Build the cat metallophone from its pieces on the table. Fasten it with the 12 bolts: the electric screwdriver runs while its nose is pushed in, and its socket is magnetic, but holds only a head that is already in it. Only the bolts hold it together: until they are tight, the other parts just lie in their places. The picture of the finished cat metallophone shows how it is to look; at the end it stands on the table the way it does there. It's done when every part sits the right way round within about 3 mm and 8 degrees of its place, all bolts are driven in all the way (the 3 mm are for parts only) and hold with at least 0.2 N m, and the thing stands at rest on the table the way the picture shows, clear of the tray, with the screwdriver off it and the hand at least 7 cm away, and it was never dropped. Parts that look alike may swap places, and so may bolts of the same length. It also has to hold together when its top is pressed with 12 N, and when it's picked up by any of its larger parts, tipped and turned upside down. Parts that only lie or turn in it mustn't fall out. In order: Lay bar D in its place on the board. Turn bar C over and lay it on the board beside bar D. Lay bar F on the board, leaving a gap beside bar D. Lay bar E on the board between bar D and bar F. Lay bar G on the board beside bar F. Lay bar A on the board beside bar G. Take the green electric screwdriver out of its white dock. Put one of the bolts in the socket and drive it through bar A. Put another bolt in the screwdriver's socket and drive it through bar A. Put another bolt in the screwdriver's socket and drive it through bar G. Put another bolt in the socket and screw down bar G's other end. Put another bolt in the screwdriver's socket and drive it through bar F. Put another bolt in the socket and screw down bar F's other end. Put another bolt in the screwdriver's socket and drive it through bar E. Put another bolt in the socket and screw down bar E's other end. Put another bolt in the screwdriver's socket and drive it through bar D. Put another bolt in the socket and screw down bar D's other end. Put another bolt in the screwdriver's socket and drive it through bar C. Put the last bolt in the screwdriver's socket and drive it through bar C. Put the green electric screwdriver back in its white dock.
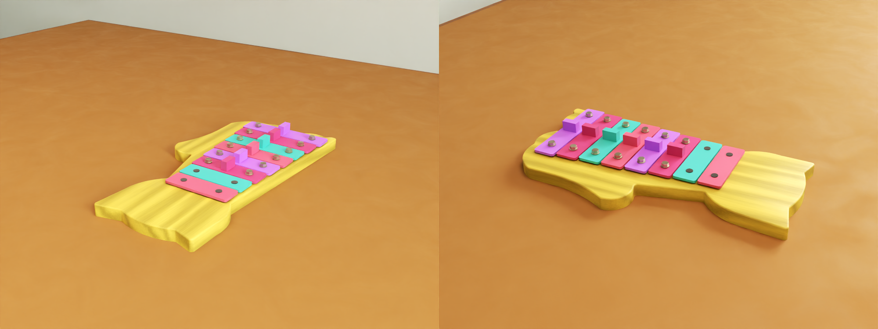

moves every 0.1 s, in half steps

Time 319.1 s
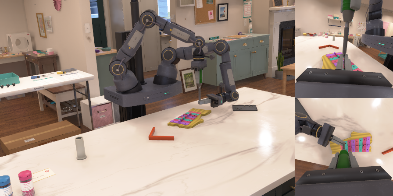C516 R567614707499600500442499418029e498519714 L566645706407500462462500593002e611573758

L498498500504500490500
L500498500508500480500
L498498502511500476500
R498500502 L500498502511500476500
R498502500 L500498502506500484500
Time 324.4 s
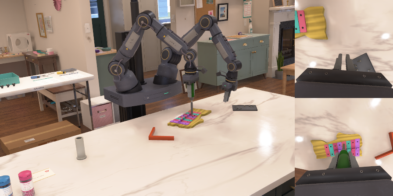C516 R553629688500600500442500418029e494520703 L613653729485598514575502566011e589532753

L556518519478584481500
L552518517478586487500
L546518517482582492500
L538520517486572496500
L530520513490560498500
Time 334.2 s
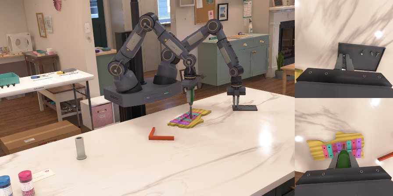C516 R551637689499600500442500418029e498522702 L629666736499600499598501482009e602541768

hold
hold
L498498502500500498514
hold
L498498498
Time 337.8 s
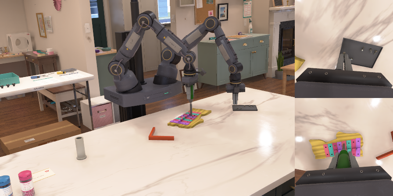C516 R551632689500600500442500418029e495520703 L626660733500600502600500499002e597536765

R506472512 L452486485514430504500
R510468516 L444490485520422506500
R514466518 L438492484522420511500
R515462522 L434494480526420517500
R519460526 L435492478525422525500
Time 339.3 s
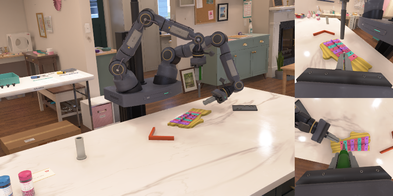C516 R567609706500600500442500418029e496517714 L572648710408527472471500596002e607561755

R500506502 L461484479485482546500
R498506502 L472490487489488532500
R496506502 L484494494494494516500
R496504502 L492496498498498506500
R496502502
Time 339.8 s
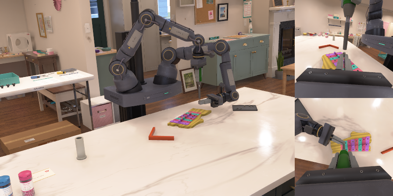C516 R567612707500600500442500418029e497518714 L566645706407500462462499593002e611573758

hold
hold
R498496500
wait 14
R496504500
R496512500
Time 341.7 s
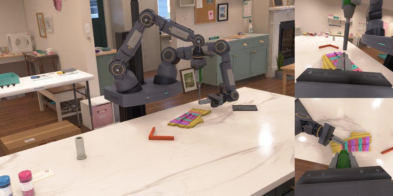C516 R567612707500600500442500418029e497518714 L566645706407500462462499592002e611573758

R498512500
R498506500
R498500500
R498498500
R500498502
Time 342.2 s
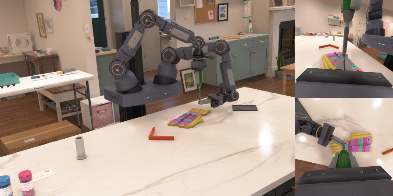C516 R567614706500600500442500418029e498519714 L566645706408500462462499592002e611573758

R502500502
R504500502
hold
L496496500502500490500
L498498502508502480500
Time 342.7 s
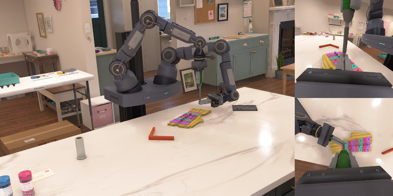C516 R568615707498600500442499418029e499519714 L567646706408503462462500592002e611571758

R498502502 L498498502511502476500
R496504500 L498498502509500476500
R496504500 L498496502506500484500
R496506500
R498508500
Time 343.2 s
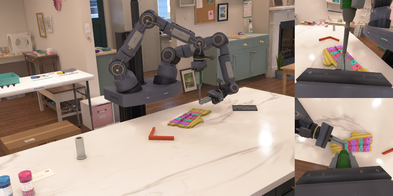C516 R567615707499600500442500418029e499519714 L567646707410522463462499592002e608561757

R498508500
R498508500
hold
R498500500
R498496500
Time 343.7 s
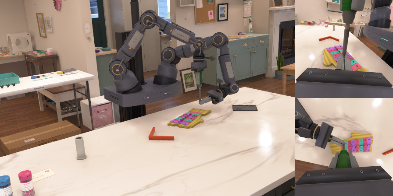C516 R567616707499600500442500418029e499519714 L567646707410522463462499593002e608561757

hold
hold
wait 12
L496498500498500500514
L496498500498500500509
hold
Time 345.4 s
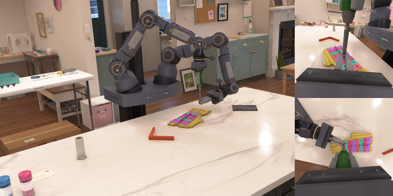C516 R567616706499600500442500418029e499519714 L567646706410521463462500593014e608561757

hold
L500498502
R494494500 L504500504
R490492498 L512500508502500498500
R484490490 L526500513504500492500
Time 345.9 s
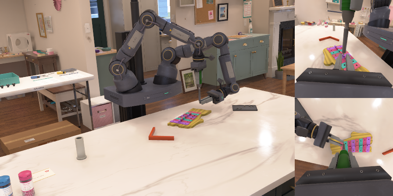C516 R566615706500600500442500418029e498519714 L569646708410522463462499593011e608561758

R478490481 L542500517506498482500
R467496467 L557500523513496468500
R459504453 L571500530521494457500
R452516435 L585502536527490445500
R450530429 L593504540530486437500
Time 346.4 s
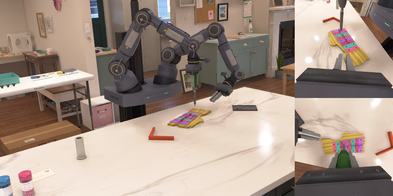C516 R557618693500600500442500418029e492516708 L589647716429561465456499590011e602545761

R454540435 L601508545532484437500
R463540449 L599512544531482443500
R473538463 L601514547533478449500
R483532476 L599514546533474453500
R490520490 L595518542531472459500
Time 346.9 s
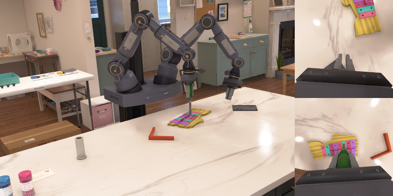C516 R549628682500600500442500418029e491519700 L617650728473594480437499578011e591531760

R496508498 L593522540529472465500
R498502502 L593528540527470471500
L587530538523470477500
L575530536518472482500
L557528529512476488500
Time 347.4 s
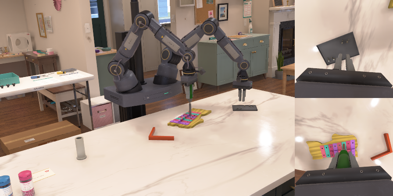C516 R549629682500600500442500418029e492519700 L640658738498600497418500558011e591538749

L539526521508484494500
L524522513504490496500
L510516504
L500510502
L498504500
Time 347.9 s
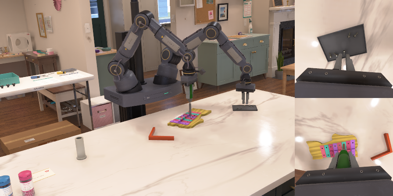C516 R549629682500600500442500418029e492519700 L645663740500600500415500552011e595544747

hold
hold
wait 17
R496498502
R494502504
R492504504
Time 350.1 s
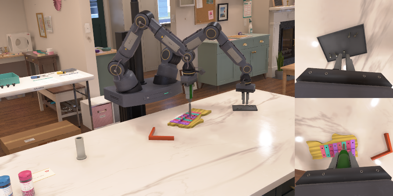C516 R549630682500600500442500418029e492519700 L645663740500600500415500553011e595544747

R492506504
R492506506
R492508506
R494506504
R496506504
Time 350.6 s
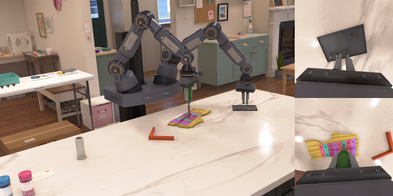C516 R548632684500600500442500418029e492520700 L645663740500600500415500553011e595544747

R496506502
R496506500
R498498500
hold
hold
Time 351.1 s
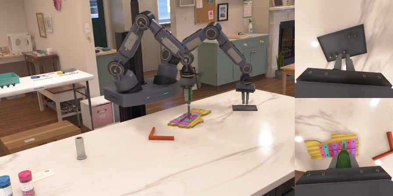C516 R548633684500600500442500418029e493520700 L645663740500600500415500553011e595544747

R496498500
hold
hold
hold
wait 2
R498498498
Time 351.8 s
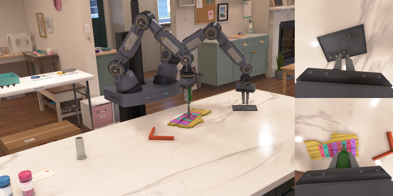C516 R548633684500600500442500418029e493520700 L645663740500600500415500553011e595544747

R498500498
R500500500
R500498502
R498496504
R496496504
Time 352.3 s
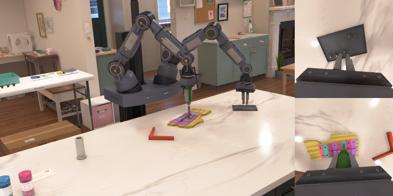C516 R548633684499600500442500418029e493520700 L645663740500600500415500553011e595544747

R494498502
R494498500
R494496498
R498496498
hold
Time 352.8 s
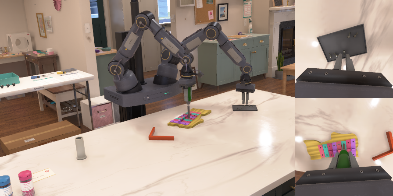C516 R547633683500600500442500418029e493520700 L645663740500600500415500553011e595544747

hold
R498500502
R498502502
R498504500
R498506500
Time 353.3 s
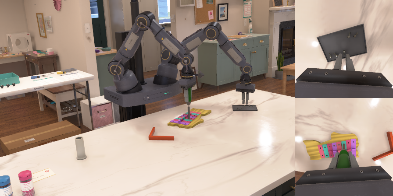C516 R548634684499600500442500418029e494521700 L645663740500600500415500553011e595544747

R498504500
R498502500
hold
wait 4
R498502502
R500502502
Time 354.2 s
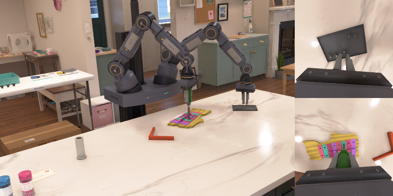C516 R548635683499600500442500418029e494521699 L645663740500600500415500553011e595544747

hold
hold
R498500502
R496500502
hold
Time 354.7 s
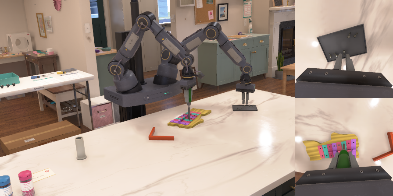C516 R548635684500600500442500418029e494521700 L645663740500600500415500553011e595544747

R496500500
R496500498
R498500498
hold
hold
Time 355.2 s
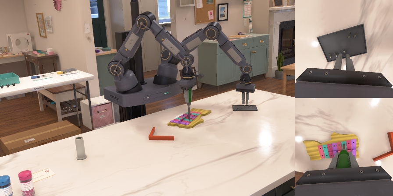C516 R548635683500600501442500418029e494521699 L645663740500600500415500553011e595544747

R498500502
hold
hold
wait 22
R496502500 L496500498500498500500
R496506500 L494502496500494500500
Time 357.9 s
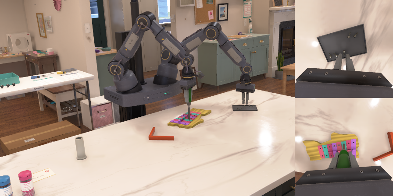C516 R548635683500600500442500418029e494521699 L645663740500600500415500552011e595544747

R496508500 L492506494500492500500
R496508500 L492508494500494500500
R498508500 L494508496
R498508500 L498506498
L500504500
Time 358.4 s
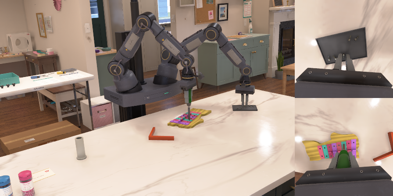C516 R548636683499600500442500418029e495522699 L644666739500600500413500548011e595546745

R496506502 L500502502
L498500502
hold
R496506500
L498498500
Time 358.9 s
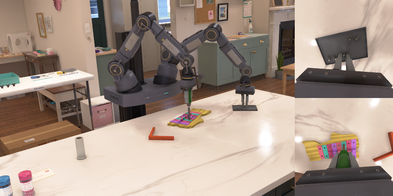C516 R548636683500600500442500418029e495522699 L644666739500600500413500548011e595546745

hold
hold
hold
L498498500500498500497
R496506502
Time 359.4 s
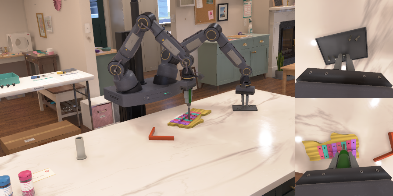C516 R548636683500600500442500418029e495522699 L644666739500600500412500548011e595547745

R496508502 L498498500500500498506
hold
R496508502 L498498500500500500508
L498496500
L498494500
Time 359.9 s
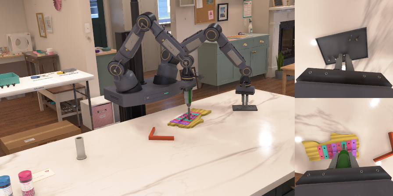C516 R548637684500600500442500418029e495522699 L644666739500600500412500548009e595546745

L496494496
R496508502 L494496490
L494500490
L496502494
hold
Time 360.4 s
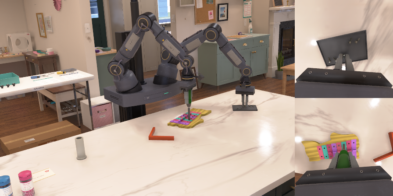C516 R548637684500600500442500418029e495522699 L644666737500600500412500548009e594547744

L496498500500500500515
hold
L498498502
L500498504
L502498508500500500488
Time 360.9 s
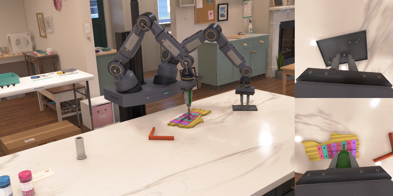C516 R548637684500600500443500418029e495522699 L644666737500600500412500548024e594547744

L502498510
L502500508
L500502504
L500504502500500500480
R496502500
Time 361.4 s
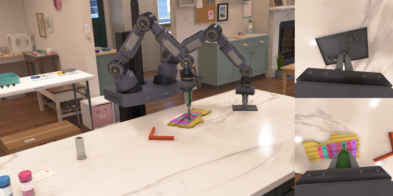C516 R548637684500600500442500418029e495522699 L645667739500600500412500548003e595547745

R496496500
R496496500
L498502500500500498500
hold
hold
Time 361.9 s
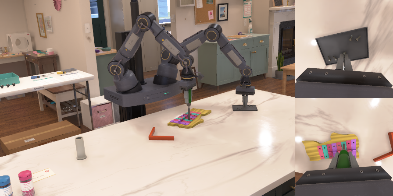C516 R548636683500600500442500418029e495521699 L645667739500600500412500548002e595547745

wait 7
L496500502
R496498500 L496494502
R496494500 L496484500
R496486500 L492472496500504500500
R498476500 L480464492498508502500
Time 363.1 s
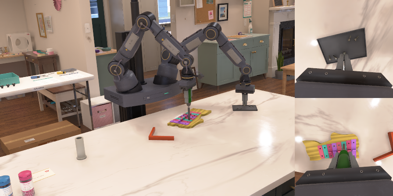C516 R548635683500600501442500418029e494521699 L644663738500600500413500550002e594545745

R498472502 L462462485494514506500
R500478504 L443466477488520510500
R506476510 L423476464482528514500
R512466518 L405484456476534519500
R519458526 L397488455471534529500
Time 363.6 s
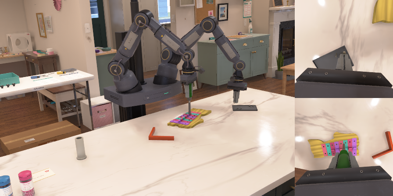C516 R550627686500600500442500418029e492518701 L624657729485598485428500569002e591535753

R527452535 L389488453467532537500
R531452543 L387486453465530543500
R535450549 L387484451463528549500
R537450549 L387482453461526557500
R535456545 L389480457460522565500
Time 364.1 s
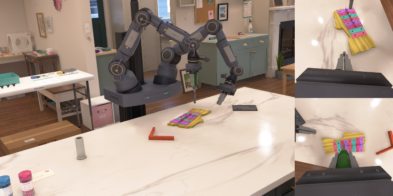C516 R559614698500600500442500418029e492516709 L594653716439571465450499587002e599540762

R531462541 L389476459460520571500
R525470537 L395474461462516573500
R519482528 L403472464466512571500
R512494520 L421474472472508561500
R508504512 L442482481481504546500
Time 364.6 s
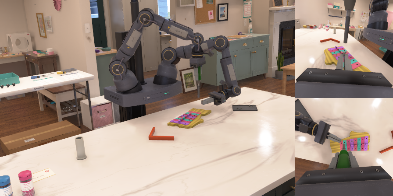C516 R566610706500600500442500418029e495517713 L569646707408510462462500592002e611567761

R504510506 L464488487487502530500
R500510502 L482494496494502514500
R498506502 L494498500
hold
hold
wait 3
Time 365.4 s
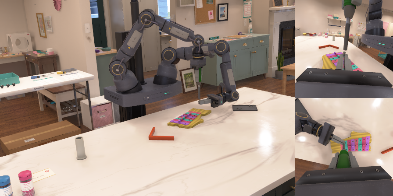C516 R566612707500600500442500418029e496518714 L566645706407500462462500593002e612574760

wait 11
R498498500
R498502498
R498508498
R498508498
R498504500
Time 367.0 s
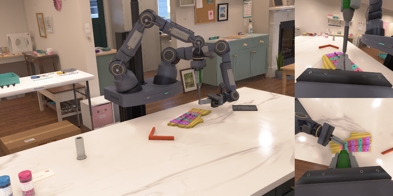C516 R567614706500600500442500418029e497518713 L566645706407500462462500593002e612574760

R500502500
R502502502
hold
R502500502
R502500502
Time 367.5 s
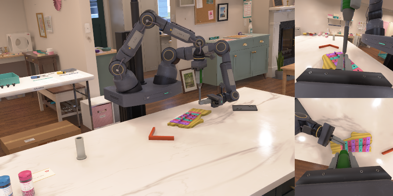C516 R567614706499600500442499418029e498519713 L567646706407501462462500593002e612574760

R502500502 L496496500500500500500
L496496500504500490500
R500502502 L498496502508500480500
R498502502 L498496502509500476500
R498504502 L498496502509500476500
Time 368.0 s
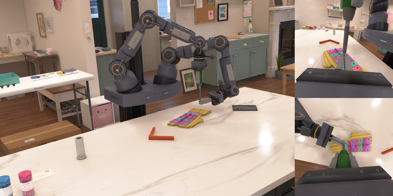C516 R567614706498600500442499418029e499519714 L567646706409516462462500592002e610566760

R498506500 L498496502
R498508500 L496496502502502496500
R498508500
R498508500 L496494500498500500500
R498506500
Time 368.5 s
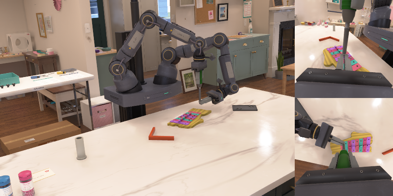C516 R567615706499600500442500418029e499519713 L567646706410521463462500592002e609562760

hold
R498500500
R498496500
hold
hold
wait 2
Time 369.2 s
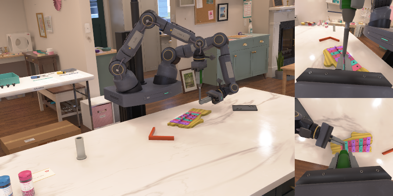C516 R567615706499600500442500418029e498519713 L567646706410521463462500592002e609562760

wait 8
L498496500500500500515
L498496500500500500509
hold
hold
L498500502
